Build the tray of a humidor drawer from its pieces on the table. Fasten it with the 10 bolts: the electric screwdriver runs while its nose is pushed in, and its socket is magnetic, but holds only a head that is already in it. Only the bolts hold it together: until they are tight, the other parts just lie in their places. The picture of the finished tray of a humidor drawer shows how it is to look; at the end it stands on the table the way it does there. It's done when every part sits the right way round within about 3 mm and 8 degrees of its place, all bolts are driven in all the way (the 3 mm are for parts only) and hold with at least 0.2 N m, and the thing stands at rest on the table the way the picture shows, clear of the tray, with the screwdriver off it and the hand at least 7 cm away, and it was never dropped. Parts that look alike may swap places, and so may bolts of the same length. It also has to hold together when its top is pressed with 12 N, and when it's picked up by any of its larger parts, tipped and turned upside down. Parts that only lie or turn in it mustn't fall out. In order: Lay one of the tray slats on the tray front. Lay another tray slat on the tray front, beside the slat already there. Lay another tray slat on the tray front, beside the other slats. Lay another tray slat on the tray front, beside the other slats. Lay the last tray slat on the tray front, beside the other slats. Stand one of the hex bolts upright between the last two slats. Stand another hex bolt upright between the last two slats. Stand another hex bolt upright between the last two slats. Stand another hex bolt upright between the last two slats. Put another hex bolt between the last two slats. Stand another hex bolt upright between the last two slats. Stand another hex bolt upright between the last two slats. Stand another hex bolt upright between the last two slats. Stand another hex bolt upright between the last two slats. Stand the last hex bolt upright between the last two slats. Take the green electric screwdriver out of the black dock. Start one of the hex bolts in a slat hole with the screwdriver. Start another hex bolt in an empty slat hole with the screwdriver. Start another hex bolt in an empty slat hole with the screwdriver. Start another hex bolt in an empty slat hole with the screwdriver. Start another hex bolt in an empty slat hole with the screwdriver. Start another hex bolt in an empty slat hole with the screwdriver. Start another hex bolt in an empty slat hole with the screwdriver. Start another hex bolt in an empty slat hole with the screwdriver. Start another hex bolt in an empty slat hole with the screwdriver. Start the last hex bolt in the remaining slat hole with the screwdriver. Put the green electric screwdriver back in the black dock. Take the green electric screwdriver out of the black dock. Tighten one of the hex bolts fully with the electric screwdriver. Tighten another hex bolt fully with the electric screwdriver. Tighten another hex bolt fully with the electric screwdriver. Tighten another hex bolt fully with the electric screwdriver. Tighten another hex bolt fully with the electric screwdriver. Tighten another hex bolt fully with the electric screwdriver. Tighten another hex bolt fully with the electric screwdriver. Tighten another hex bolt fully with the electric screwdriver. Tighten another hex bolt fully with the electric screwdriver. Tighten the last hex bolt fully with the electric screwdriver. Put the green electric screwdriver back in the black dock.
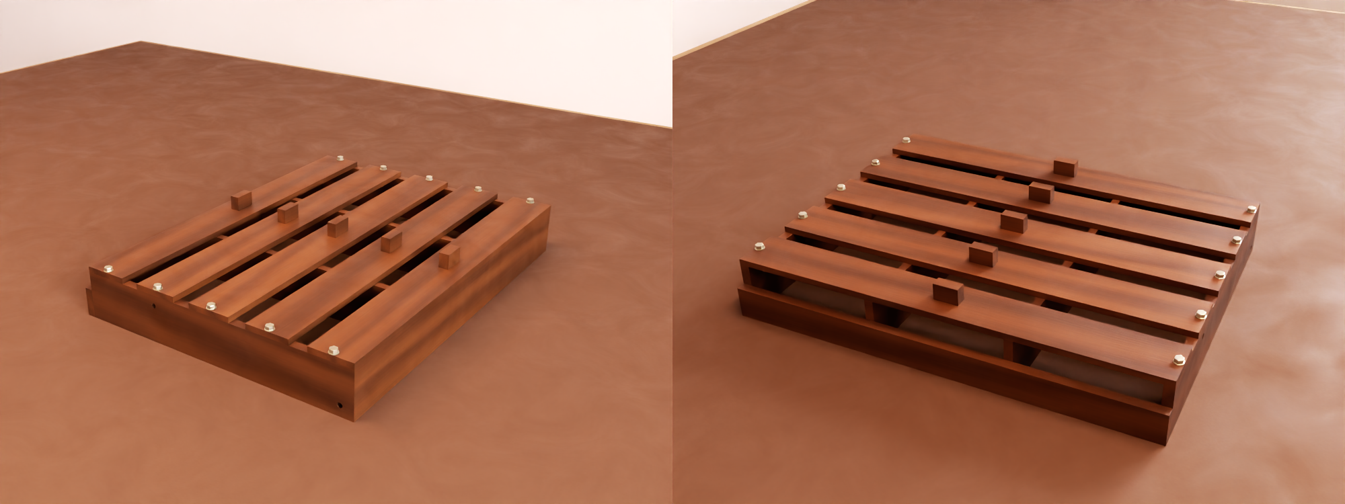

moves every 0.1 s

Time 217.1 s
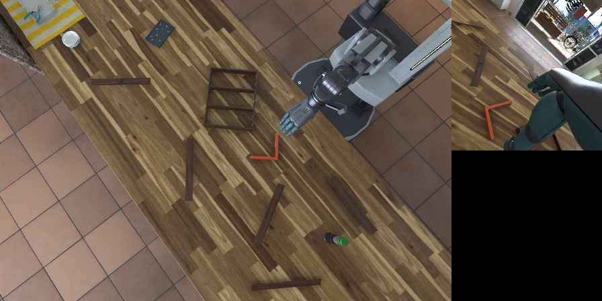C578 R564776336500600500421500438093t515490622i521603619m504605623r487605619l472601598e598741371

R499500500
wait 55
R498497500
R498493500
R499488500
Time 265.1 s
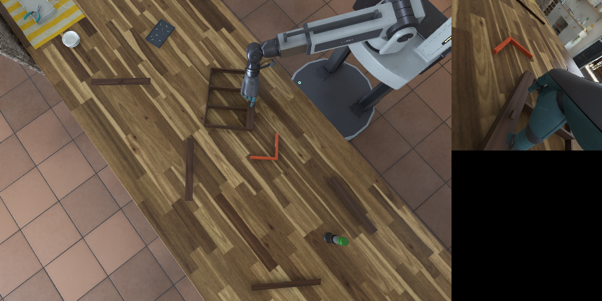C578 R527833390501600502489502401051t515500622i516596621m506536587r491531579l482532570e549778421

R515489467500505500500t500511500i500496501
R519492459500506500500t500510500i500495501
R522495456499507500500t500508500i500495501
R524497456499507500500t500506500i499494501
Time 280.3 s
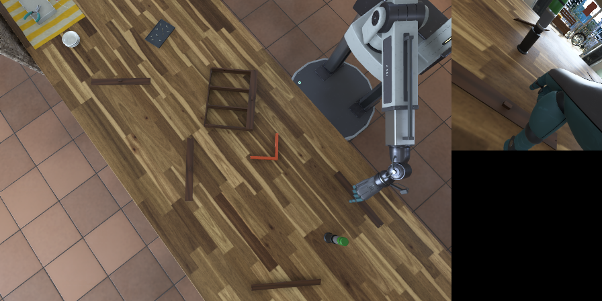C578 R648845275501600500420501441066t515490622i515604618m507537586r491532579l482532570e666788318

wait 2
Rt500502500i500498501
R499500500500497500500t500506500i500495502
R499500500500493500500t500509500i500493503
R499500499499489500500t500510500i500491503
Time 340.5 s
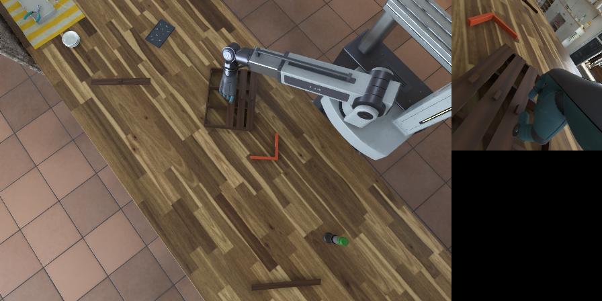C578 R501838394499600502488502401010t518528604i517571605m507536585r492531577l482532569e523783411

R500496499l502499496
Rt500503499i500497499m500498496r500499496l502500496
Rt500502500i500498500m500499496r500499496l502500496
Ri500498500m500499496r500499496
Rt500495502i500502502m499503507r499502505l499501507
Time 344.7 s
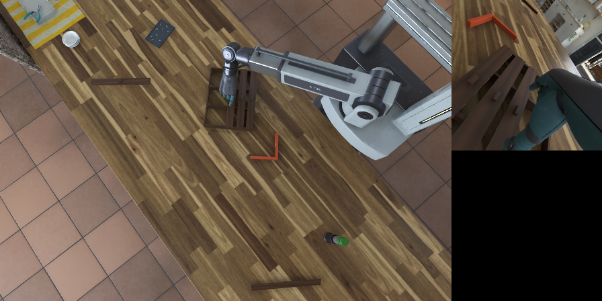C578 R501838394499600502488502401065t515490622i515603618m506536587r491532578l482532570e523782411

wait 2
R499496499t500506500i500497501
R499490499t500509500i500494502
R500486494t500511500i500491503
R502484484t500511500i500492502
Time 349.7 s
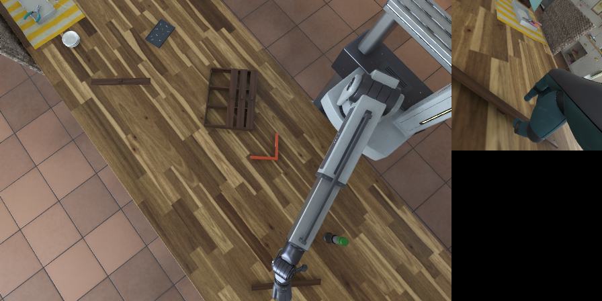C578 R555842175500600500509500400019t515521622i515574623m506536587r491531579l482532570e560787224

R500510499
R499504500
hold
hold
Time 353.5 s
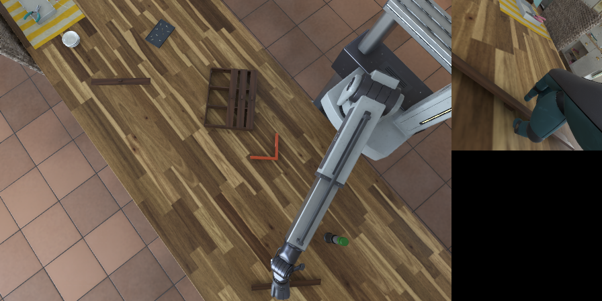C578 R555852175500600500509500400019t515521622i515574623m506536587r491531579l482532570e560795224

hold
hold
Rt500502500i500497500
Rt500503500i500495500m500500499r500500499
Rt500506499i501493499m500499496r500499497l501500498
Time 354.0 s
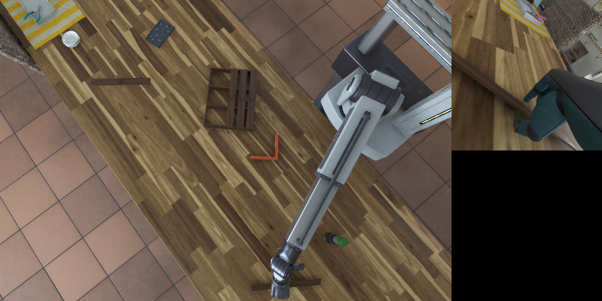C578 R555852175500600500508500400015t515523622i515570623m506536587r491531579l482532570e560796224

R500499497t500506499i501493499m500498496r500499496l501499497
R500499495m500498496r500499496l501499496
R500497494i500498500m500498496r500499496l501499497
R500496495m500499496r500499496l501500497
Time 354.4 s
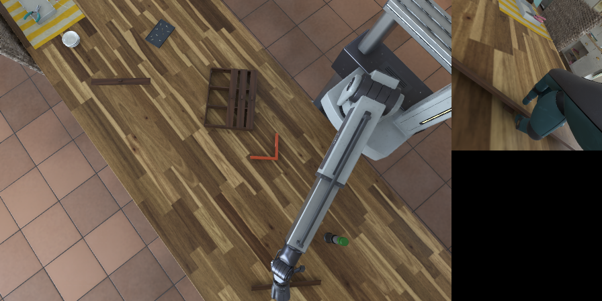C578 R555851173500600500509500400006t515528621i516564622m506534581r491530574l483531566e560795222

R500495496r500499496
R499495496t500501500i500499500m500500498r500500497
R499496496t500502500r500500497
R499498497i500499500
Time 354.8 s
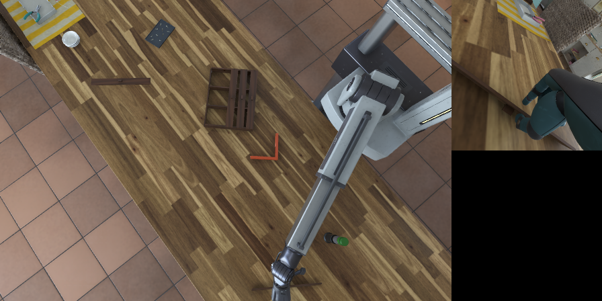C578 R555850171500600500508500400005t516529621i516564622m506534579r492529572l483531564e560794220

R499499496t500502500i500498500
R500499495t500502500i500498500
R500500494t500503500i500497499
R500500494t500504500i500496499
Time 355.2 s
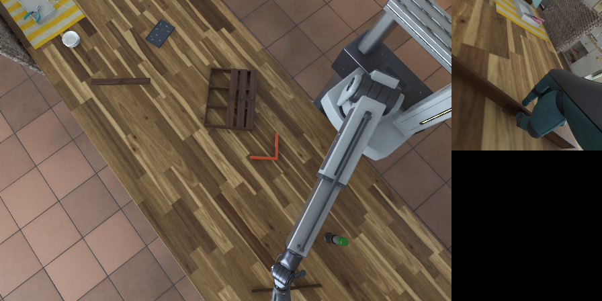C578 R555850169500600500509500400000t516532621i516561622m506534579r492529571l483531563e560794218

R500501494
R501501494i500499500
R500503495
R499504497
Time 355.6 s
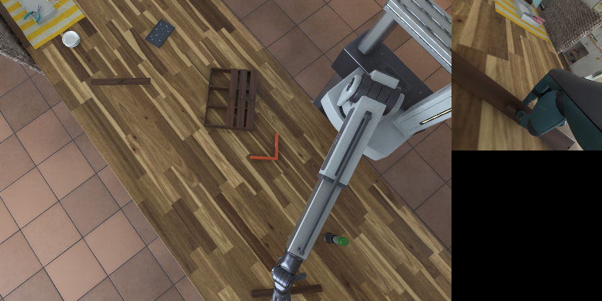C578 R556851166500600500509500400000t516534621i516560622m506534579r492529571l483531563e560795216

R499504499t500498500i500502500m500500502r500501500l500500502
R499504500t499497501i499503501m500502506r500501503
R499504500t499493501i499507501m500503508
R499502499t499494501i499507501m500501505r500501503l500500502
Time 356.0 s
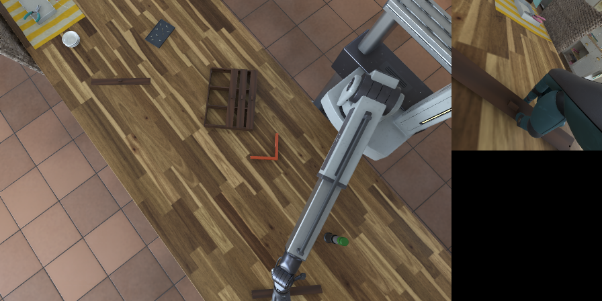C578 R556852166500600500508500400006t515530622i515566623m506536585r492530574l483531565e560796215

R500501498t500490501i500509501m500501503r500501503l500501502
R500500498t500490500i500509500l500501502
R499499499t500491500i500509500r500500502l500501505
R499497500i500505500
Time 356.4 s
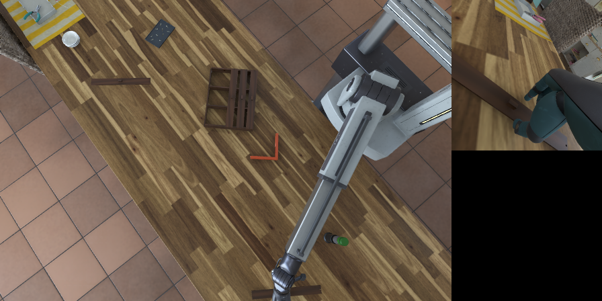C578 R556852165500600500509500400022t515519622i515576623m506536587r492531577l482532569e560796214

R500492500l500501502
R500487500l500501501
R499482500
R499481500l500500501
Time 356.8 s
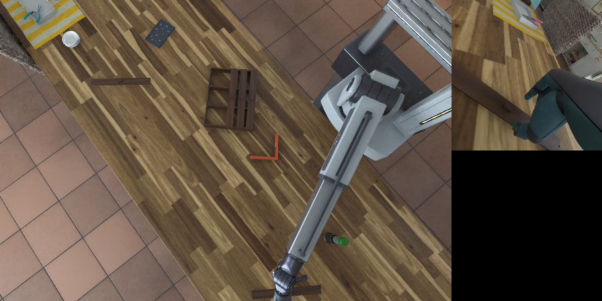C578 R556846165500600500508500400025t515517622i515577623m506536587r492531578l482532570e560792214

R499488501
hold
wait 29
Rt500498501i499504500
Rt500490502i500512499
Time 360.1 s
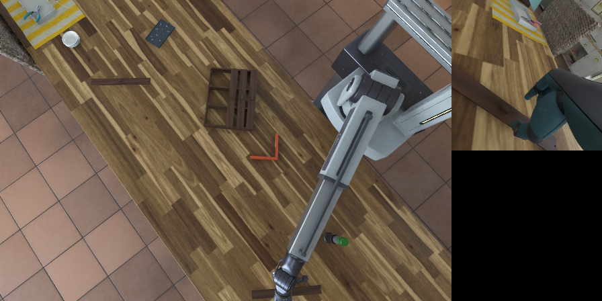C578 R556845165500600500509500400026t515517622i515578623m506536587r492531578l482532570e560790215

Rt500481501i500520497
Rt501477499i501521496
Rt501482498
Ri500507498
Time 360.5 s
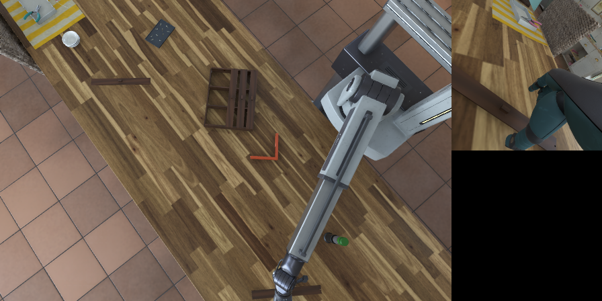C578 R556845165500600500509500400060t515494623i516601619m506536587r492531578l482532570e560790215

hold
hold
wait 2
R500500500500501500500t499504500i500497501
R500500500500504500500t500507500i500494502
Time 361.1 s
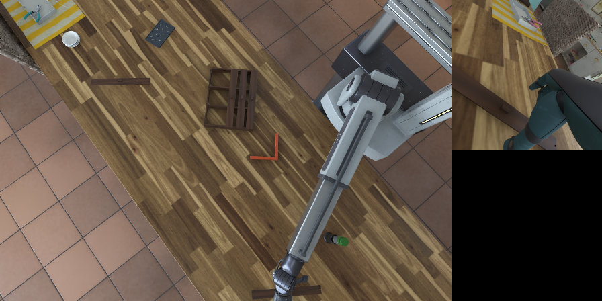C578 R556845165500600500508500400064t515491622i515603619m506536587r492531578l482532570e560790215

R500500501500508500500t500510500i500491502
R500499501500513500500t500510500i500490502
R501499502500517500500t500509497i500491498
R502499502500521500500t500511490i500491493
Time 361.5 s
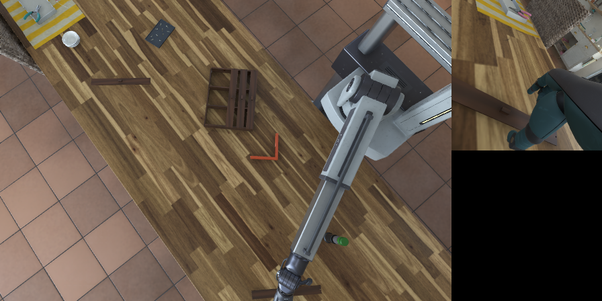C578 R556845165500600500490500400046t515503621i515591621m506536587r492531578l482532570e565789216

R503500502500524500500t500510487i500491487
R502500502500525500500t500509488i501490486
R502500502500525501500t501509492i502490491
R502500502500525501500t501509495i501490496
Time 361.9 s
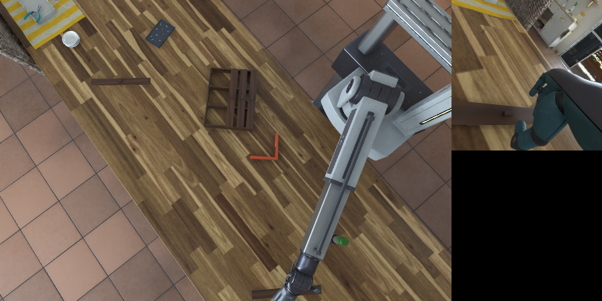C578 R557845166501600500456500410026t516516607i516578606m506536587r492531578l482532570e575789216

R503500501500525501500t501510497i501491499
R503501501500526501500t501504498
R503501502500526500500t501504499
R502501502500526500500t500503500
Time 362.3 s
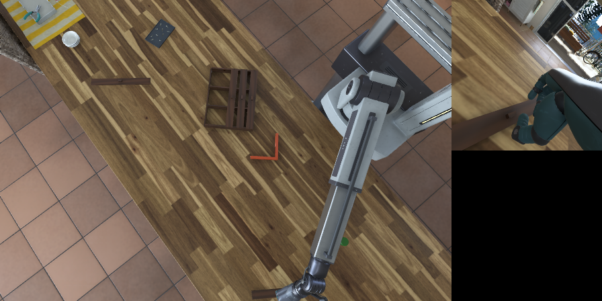C578 R559845167501600499426500433014t517524604i517569605m506536587r492531578l482532570e584790212

R502501501501525500500t500502500i501496499m500500499
R502501501501525501500t500507498i501490496m500498496r500499496l501499497
R502501502501525501500t501511496i502487494m500498496l501499496
R503502502501525500500t500499500i499503501m500501501r499500500l500501501
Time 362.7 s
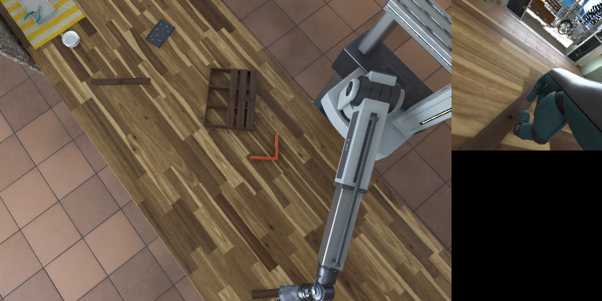C578 R560846167500600499407500464001t517531602i519560602m506535584r492530576l482531568e591790205

R502505502501523500500m500501503l500501502
R502509501500518500500t500494502
R501512501500512500500m500500501l500500502
R500512501
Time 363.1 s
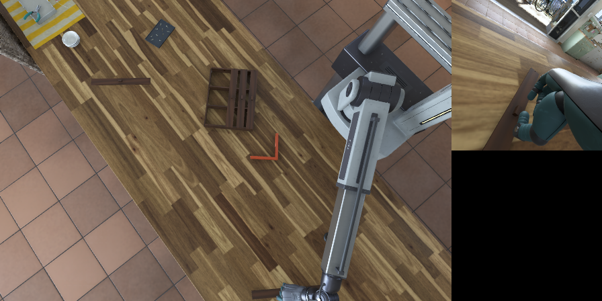C578 R561849168500600499400500490010t518527604i518568605m507536587r491531578l482532570e594793199

R500510501
hold
hold
hold
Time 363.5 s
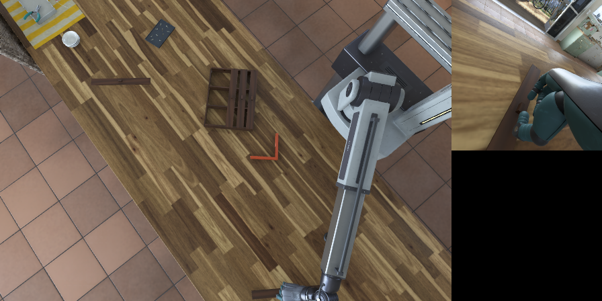C578 R561852168500600499400500491010t518527604i518568605m507536587r491531578l481532570e594796198

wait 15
R499500500
R498503500500501500500
R498508500
R498510500501501500500
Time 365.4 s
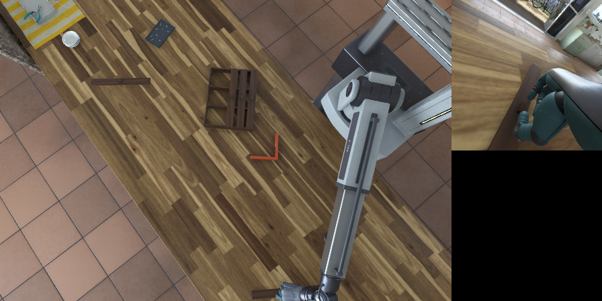C578 R561853168500600499400500492010t518527604i518568605m507536587r491531578l481532570e594797198

R498510500
R499507500
hold
hold
